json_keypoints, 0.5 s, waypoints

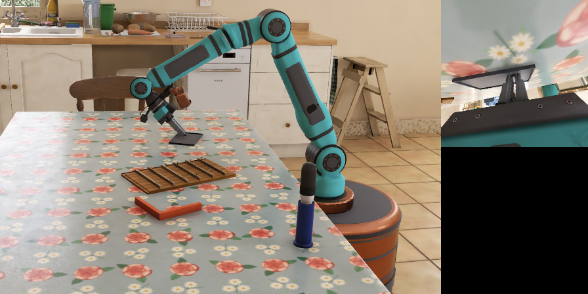R 612 -271 779, -47 51 -72, -74 -67 0, 6. Base. Camera 1953 1412 1395, -65 -70 -30, -74 67 3
{"arm": {"points": [668.4, -332.9, 865.1, 622.2, -262.5, 778.6, 602.7, -280.2, 778.6]}, "base": [0.0, 0.0, 0.000]}

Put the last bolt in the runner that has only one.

{"arm": {"points": [666.8, -259.9, 918.3, 644.8, -206.4, 812.4, 623.4, -221.9, 812.3]}, "base": [-0.1, -0.1, 0.000]}
